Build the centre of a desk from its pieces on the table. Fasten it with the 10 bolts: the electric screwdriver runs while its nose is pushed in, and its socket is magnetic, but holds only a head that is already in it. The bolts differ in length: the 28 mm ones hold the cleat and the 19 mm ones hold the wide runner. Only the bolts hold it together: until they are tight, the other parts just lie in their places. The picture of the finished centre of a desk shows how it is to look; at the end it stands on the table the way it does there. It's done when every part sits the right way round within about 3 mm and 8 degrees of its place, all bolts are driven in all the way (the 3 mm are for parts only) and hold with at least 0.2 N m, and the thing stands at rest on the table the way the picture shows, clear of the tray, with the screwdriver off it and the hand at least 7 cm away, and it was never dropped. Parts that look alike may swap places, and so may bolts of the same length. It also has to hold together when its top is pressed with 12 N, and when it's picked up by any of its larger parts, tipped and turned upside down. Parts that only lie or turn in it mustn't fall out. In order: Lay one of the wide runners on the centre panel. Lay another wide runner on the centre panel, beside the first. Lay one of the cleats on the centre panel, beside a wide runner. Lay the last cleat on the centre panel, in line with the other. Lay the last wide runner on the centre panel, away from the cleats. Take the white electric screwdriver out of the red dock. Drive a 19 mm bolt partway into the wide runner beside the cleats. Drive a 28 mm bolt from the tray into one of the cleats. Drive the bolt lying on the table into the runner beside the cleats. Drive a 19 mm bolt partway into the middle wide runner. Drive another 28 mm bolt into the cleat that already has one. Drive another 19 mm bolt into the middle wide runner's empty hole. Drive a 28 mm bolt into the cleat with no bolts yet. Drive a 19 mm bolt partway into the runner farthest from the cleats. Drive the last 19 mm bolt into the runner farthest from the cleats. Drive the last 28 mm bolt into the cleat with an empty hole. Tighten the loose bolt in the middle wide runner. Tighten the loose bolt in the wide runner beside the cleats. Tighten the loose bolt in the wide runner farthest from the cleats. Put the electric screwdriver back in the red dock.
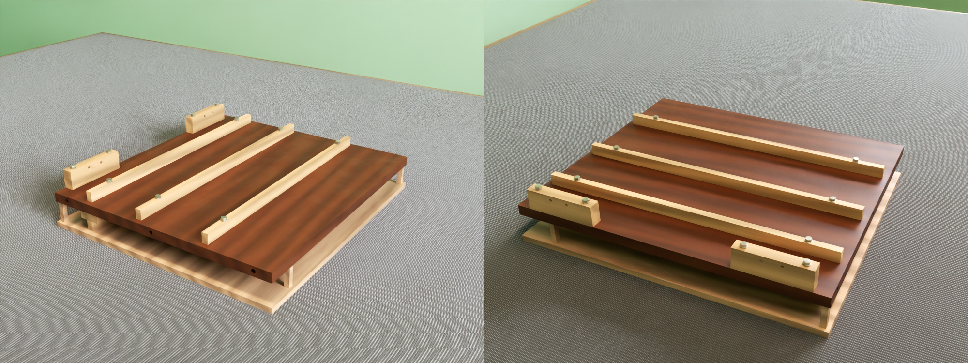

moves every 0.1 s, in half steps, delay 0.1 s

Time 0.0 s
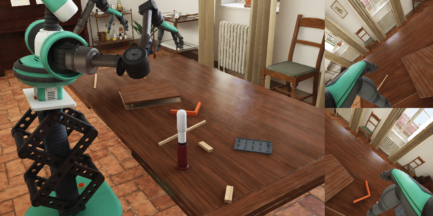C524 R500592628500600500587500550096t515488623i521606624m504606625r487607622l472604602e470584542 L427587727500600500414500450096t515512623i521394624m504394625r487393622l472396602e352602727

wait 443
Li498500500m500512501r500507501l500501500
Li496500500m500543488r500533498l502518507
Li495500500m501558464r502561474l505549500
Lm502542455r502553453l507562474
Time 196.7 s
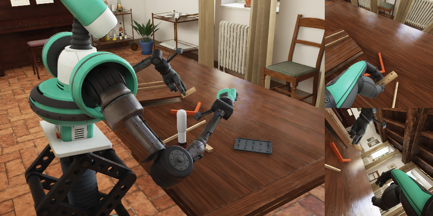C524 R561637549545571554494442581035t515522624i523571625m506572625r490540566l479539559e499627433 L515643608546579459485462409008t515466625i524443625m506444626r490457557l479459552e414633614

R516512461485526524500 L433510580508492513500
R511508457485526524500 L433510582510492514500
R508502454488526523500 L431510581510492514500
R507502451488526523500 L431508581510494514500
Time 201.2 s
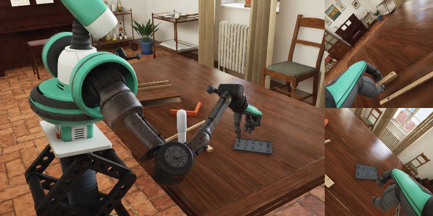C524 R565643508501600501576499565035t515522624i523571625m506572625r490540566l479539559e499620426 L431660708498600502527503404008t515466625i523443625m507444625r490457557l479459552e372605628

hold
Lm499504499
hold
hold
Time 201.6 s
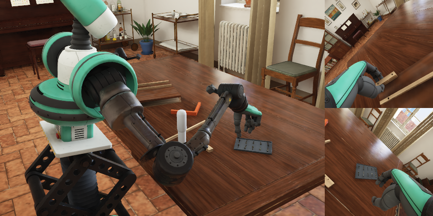C524 R565643508501600501576499565035t515522624i523571625m506572625r490540566l479539559e499620426 L431660708498600502527503404008t515466624i523443625m506444625r490457557l479459552e372605628

hold
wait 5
L498502499500502500500
L494504498501504498500i499504498
L494504498501504498500
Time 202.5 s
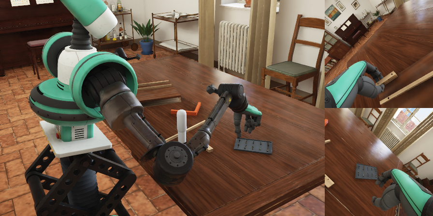C524 R565643508501600501576499565035t515522624i523571625m506572625r490540566l479539559e499620426 L431661708498600502526503403008t515466624i523443625m506444625r490457557l479459552e372605628

L496504499501504496500
L499504497501504496500i500503499
hold
hold
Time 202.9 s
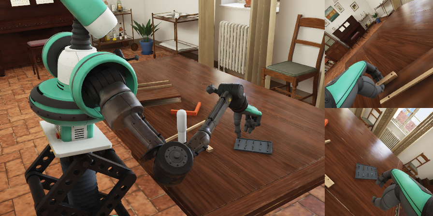C524 R565643508501600501576499565035t515522624i523571625m506572625r490540566l479539559e499620426 L430662708500600503523503403008t515466624i523444625m506444625r490457557l479459552e370603628

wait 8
Lt501493498i499503499
hold
hold
hold
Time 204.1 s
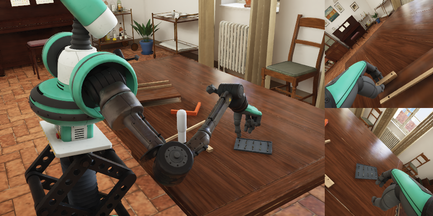C524 R565643508501600501576499565035t515522624i523571625m506572625r490540566l479539559e499620426 L430662708501600503523503403008t515466624i523443625m506444625r490457557l479459552e369603628

Lt500493498
hold
L500500500497500501500
L500502500
L502504501497498501500
L502506501
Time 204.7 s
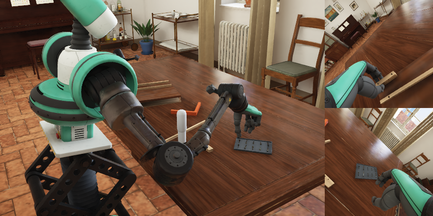C524 R565643508501600501576499565035t515522624i523571625m506572625r490540566l479539559e499620426 L430662708500600502523502403008t515466624i523443625m506444625r490457557l479459552e370604628

L502506501
L497504501
Lt501493498i500501500m500502499
hold
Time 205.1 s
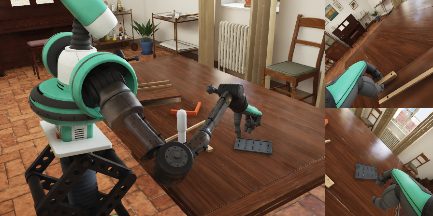C524 R565643508501600501576499565035t515522624i523571625m506572625r490540566l479539559e499620426 L430663708500600502524502403005t515465624i523444624m506445625r490457557l479459552e371605628

L500500500
Lt500494498i500502499
hold
Lt500495499
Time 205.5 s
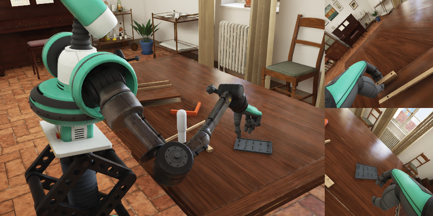C524 R565643508501600501576499565035t515522624i523571625m506572625r490540566l479539559e499620426 L430663708500600502524502403005t515464624i523444625m506445625r490457557l479459552e371605628

hold
hold
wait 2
Lt500494498
hold
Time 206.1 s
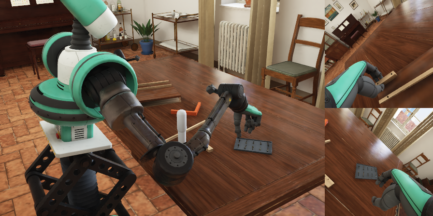C524 R565643508501600501576499565035t515522624i523571625m506572625r490540566l479539559e499620426 L430663708500600502524502403005t515464624i524444625m506445625r490457557l479459552e371605628

hold
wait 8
Lt500496499m500502499
Lt500499500i500501500m500501500
Lt500501500i500499500m500499500
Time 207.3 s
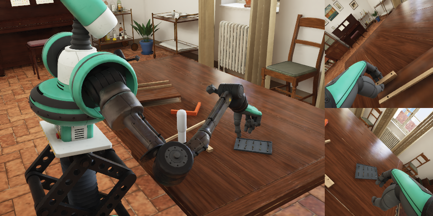C524 R565643508501600501576499565035t515522624i523571625m506572625r490540566l479539559e499620426 L430663708500600502524502403005t515464624i524444625m506445625r490457557l479459552e371605628

Lt500501500i500498500m500498500
Lt500502500i500497500m500498500
Lt500502500i500497500m500497500
Lt500506500i500494500m500492500r500501502l500501501
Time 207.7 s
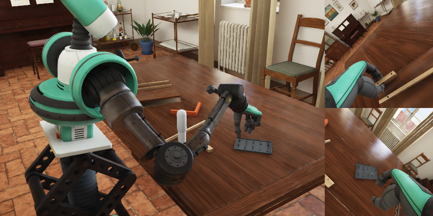C524 R565643508501600501576499565035t515522624i523571625m506572625r490540566l479539559e499620426 L430663708500600502524502403009t515466624i524442625m506443625r490457557l479459552e371605628

Lt500507500i500492500m500490500l500502503
Lt500506500r500502506l500501505
Li500496501r500502506l500501505
Li500498501r500501505
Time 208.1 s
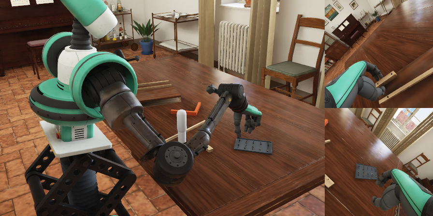C524 R565643508501600501576499565035t515522624i523571625m506572625r490540566l479539559e499620426 L430663708500600502524502403025t515473624i524434625m506433625r490459560l479461555e371605628

Lr500500503l500500502
L500498500
L500490500
L501480498
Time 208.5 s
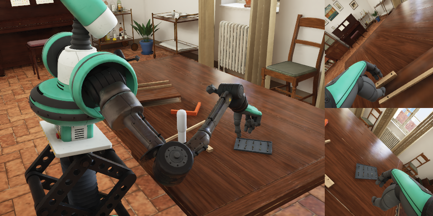C524 R565643508501600501576499565035t515522624i523571625m506572625r490540566l479539559e499620426 L430663708500600502524502403028t515474624i524432626m506432625r490460566l479461559e371605628

L501468498
L501464498
L500468500
L498478499
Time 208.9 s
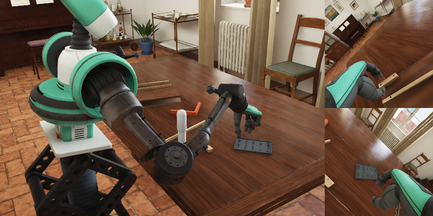C524 R565643508501600501576499565035t515522624i523571625m506572625r490540566l479539559e499620426 L430657708500600502524502403028t515474624i524432626m506432625r490460566l479461559e370602628

L500488500
L500496500
hold
hold
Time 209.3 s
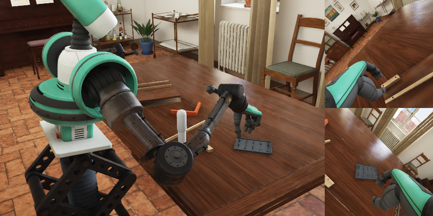C524 R565643508501600501576499565035t515522624i523571625m506572625r490540566l479539559e499620426 L430654708500600502524502403028t515474624i524432626m506432625r490460566l479461559e370601629

L500498500
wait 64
R499500502500498500500 L503498497500502500500
R497498503500494500500 L507496492500506500500
R494498506500488500500 L518492485500512500500
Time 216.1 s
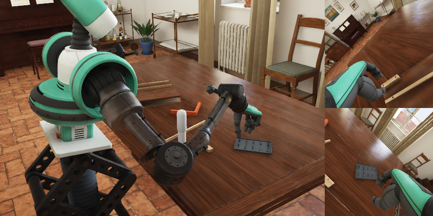C524 R565643508501600501576499565035t515522624i523571625m506572625r490540566l479539559e500620426 L430654708500600502523502403028t515474624i524432626m506432625r490460566l479461559e369600629

R488498509501480498500 L530486477499520502500
R485500512499472497500 L542482466499526502500
R483498513499466497500 L551482459498532499500
R482498515500462500500 L556482456498534499500
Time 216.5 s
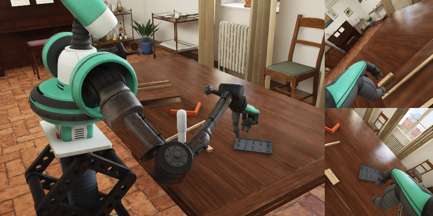C524 R563643510502600500566498575035t515522624i523571625m506572625r490540566l479539559e500619426 L436652703499600501510502401028t515474624i524432626m506432625r490460566l479461559e368599629

R481498517500462500500 L558480457500536500500
R481498519499462497500 L558480457500536500500
R481498519499464497500 L560480458498536499500
R481500519501464498500 L560482456498536499500
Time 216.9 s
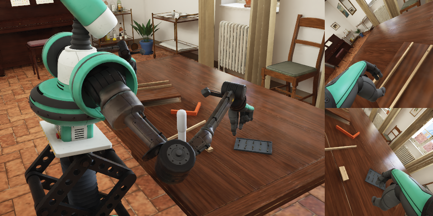C524 R559643513503600500543499590035t515522624i523571625m506572625r490540566l479539559e501619427 L448648694499600502484501401028t515474624i524432626m506432625r490460566l479461559e369598629

R481502519500462500500 L560482456498536499500
R481500519500462500500i500501500 L557484452498536499500
R481498519498464499500 L557484446498536499500
R481498519499464497500 L553486440500536500500
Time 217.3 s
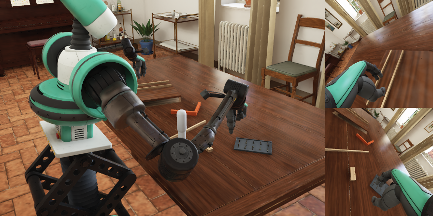C524 R555643518504600501513499599035t515522624i523572625m506572625r490540566l479539559e504619431 L463644683499600501456500410028t515474624i524432626m506432625r490460566l479461559e373601630

R481500517501462498500 L547492434501536498500
R480500514500462500500 L541496432499536497500
R480500514498464499500 L539498431498536499500
R479498516499464497500 L542498430498536499500
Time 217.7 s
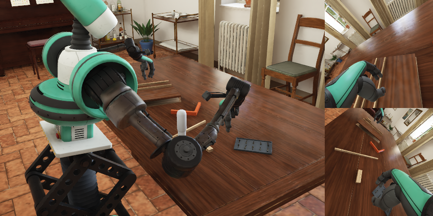C524 R551643521505600501489499599036t515522624i523572625m506572625r490540566l479539559e506620434 L471642671500600501436500423028t515474624i524432626m506432625r490460566l479461559e374603630

R481498517501464498500 L544500429498536499500
R481498519500462500500 L546502429498536499500
R481498519498462499500 L546500429500536500500
R481498519499464497500 L543500433500534500500
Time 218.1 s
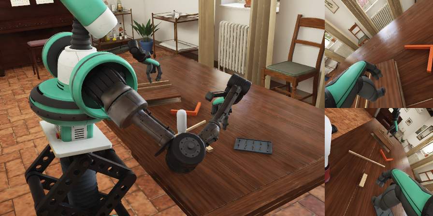C524 R547643524506600502463500593036t515522624i523572625m506572625r490540566l479539559e509621440 L481642656500600500418500442028t515474624i524432626m506432625r490460566l479461559e378607630

R482498515501464498500 L536500441498530499500
R480500514500462500500 L528500452498522499500
R481500517498462499500 L518500468501514498500
R480498520499464497500 L509500482501508498500
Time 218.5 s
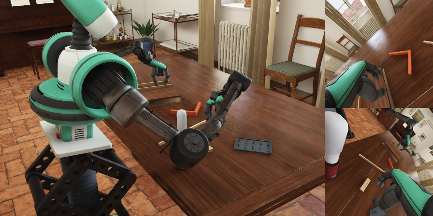C524 R543643528507600504439501579036t515522624i523572625m506572625r490540566l479539559e512621446 L489643643499600500408499461028t515474624i524432626m506432625r490460566l479461559e384612629

R481498519499464497500 L503500492
R481500517499464497500
R481500519498462499500
R481500519498462499500e516482527
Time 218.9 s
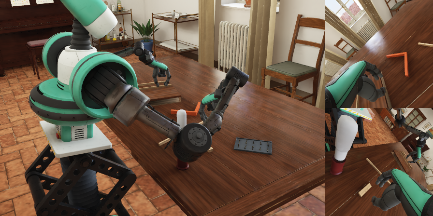C524 R539643532508600504420503560036t515522624i523572625m506572625r490540566l479539559e514620453 L490643641500600501406500465028t515474624i524432626m506432625r490460566l479461559e384612629

R481500517501464498500e520474520
R482498515501464498500e519472517
R479498516498464499500e518474521
R481498517498464499500e517474525
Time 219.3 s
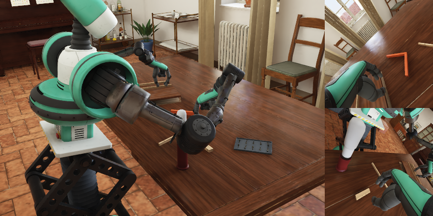C524 R535643536507600506406505533036t515522624i523572625m506572625r490540566l479539559e519614460 L490643641500600500406500465028t515474624i524432626m506432625r490460566l479461559e384612629

R483502517498462499500e516476527
R487506512500462500500e515474524
R494514504498464499500e512476521
R503522497497464501500e510478520
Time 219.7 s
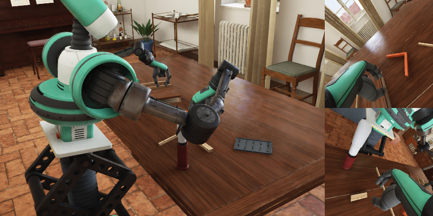C524 R532643539506600507401506509036t515522624i523572625m506572625r490540566l479539559e521610464 L490643641500600500406500465028t515474624i524432626m506432625r490460566l479461559e384613629

R510532491495464502500e509480522
R515538488495464502500e507480522
R517540487495464502500e506482524
R517542487494464504500e506484525
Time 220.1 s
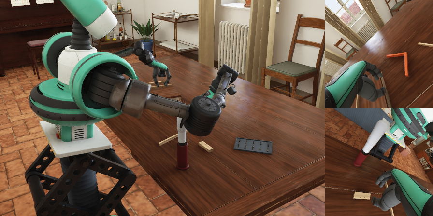C524 R534651537503600505402504479036t515522624i523572625m506572625r490540566l479539559e524605470 L490643641500600500406500465028t515474624i524432626m506432625r490460566l479461559e384612629

R518544485494466504500e505486527
R515544486495470502500e502486524
R512544489496474501500e501488522
R506542494498482499500e500490517
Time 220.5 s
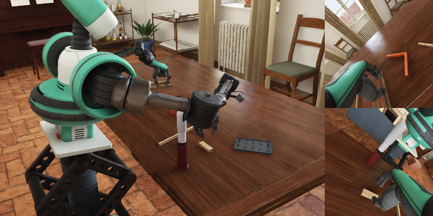C524 R537659535500600502409501458036t515522624i523572625m506572625r490540566l479539559e524603474 L490643641500600500406500465028t515474624i524432626m506432625r490460566l479461559e384612629

R504538495498492499500
R501528498500496500500
R496522499
R498510499
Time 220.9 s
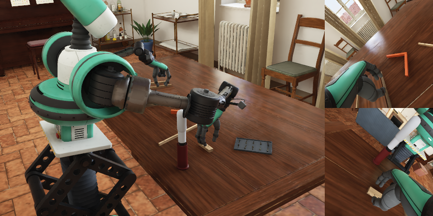C524 R538667534500600500413500450036t515522624i523572625m506572625r490540566l479539559e524603477 L490643641500600500406500465028t515474624i524432626m506432625r490460566l479461559e384612629

hold
R500500500
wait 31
R501504498
R501508498
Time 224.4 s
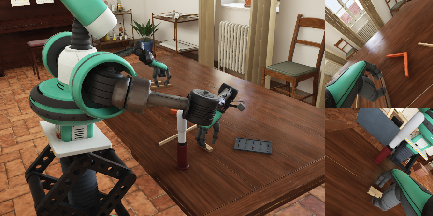C524 R538669534500600501413500450036t515522624i523572625m506572625r490540566l479539559e524603477 L490643641500600500406500465028t515474624i524432626m506432625r490460566l479461559e384612629

R501510498
R501510498
R501510498
R501510498
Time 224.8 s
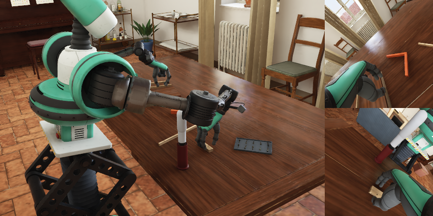C524 R538671533500600501413500450036t515522624i523572625m506572625r490540566l479539559e523604477 L490643641500600500406500465028t515474624i524432626m506432625r490460566l479461559e384612629

R500510500
R500512500
R500512500
R500510500
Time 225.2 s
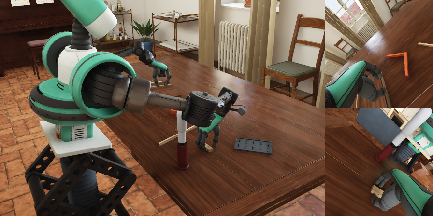C524 R538673533500600501413500450036t515522624i523572625m506572625r490540566l479539559e523605478 L490643641500600500406500465028t515474624i524432626m506432625r490460566l479461559e384612629

R500500500t500499500m500501500
hold
hold
hold
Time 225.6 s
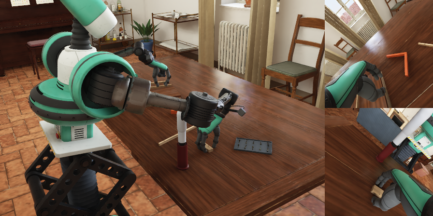C524 R538674533500600501413500450036t515522624i523572625m506573625r490540566l479539559e523606478 L490643641500600500406500465028t515474624i524432626m506432625r490460566l479461559e384612629

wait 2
Rt499499500
hold
R500498500
Rt500503500i500496500m500496500
Rt500505500i500495500m500495500
Ri500495500m500495500
Rt500504500i500495500m500495500
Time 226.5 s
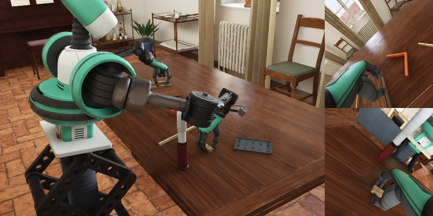C524 R538674533500600501413500450029t515525624i523568625m506569625r490540566l479539559e523605478 L490643641500600500406500465028t515474624i524432626m506432625r490460566l479461559e384612629

Rt500504500i500495500m500495500
Rt500504500i500495500m500495500
Rt500504500i500495500m500495500
Rt500499500i500495500m500494500
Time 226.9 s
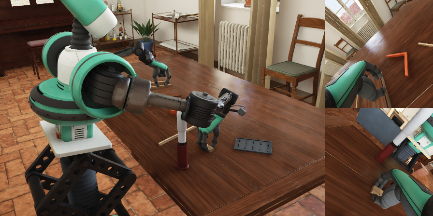C524 R538674533500600501413500450020t515528624i524563626m506563626r490540566l479539559e523605478 L490643641500600500406500465028t515474624i524432626m506432625r490460566l479461559e384612629

Rt500503499i500499499m500498499
Rt501509498i499498499m500498498r500500497l500500498
hold
Ri500497499m500497499r500500497l501500497
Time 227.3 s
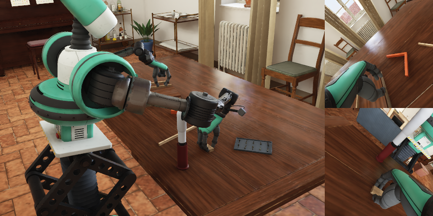C524 R538674533500600501413500450018t515529624i523562625m507562625r490540564l479539558e523605478 L490643641500600500406500465028t515474624i524432626m506432625r490460566l479461559e384612629

Ri500496499r500500497
Rm499496499l501501498
Rr500500497l500500498
Rl500500498
Rr500501498l500500498
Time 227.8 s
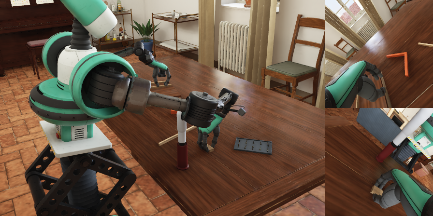C524 R538674533500600501413500450018t515529624i524562625m506562626r490540560l479540554e523605478 L490643641500600500406500465028t515474624i524432626m506432625r490460566l479461559e384612629

hold
Rr499501499l500501499
Rr499501499
Rt500507498
Rr500501499
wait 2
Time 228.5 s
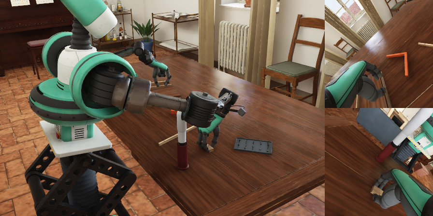C524 R538674533500600501413500450018t515529624i524562625m506562626r490542558l479541552e523605478 L490643641500600500406500465028t515474624i524432626m506432625r490460566l479461559e384612629

hold
hold
hold
hold
hold
Ri499496499
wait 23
Rt500507498
hold
hold
hold
hold
hold
hold
hold
hold
hold
hold
hold
Rt500507499
hold
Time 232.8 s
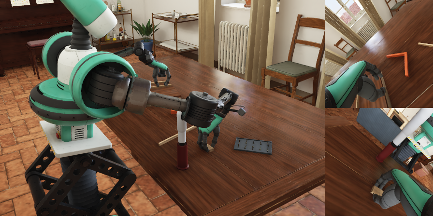C524 R538674533500600501413500450018t515529624i523562625m506562626r490542557l479541552e523605478 L490643641500600500406500465028t515474624i524432626m506432625r490460566l479461559e384612629

hold
hold
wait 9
R500498500 L502498501
R501492498 L509496505496500501500
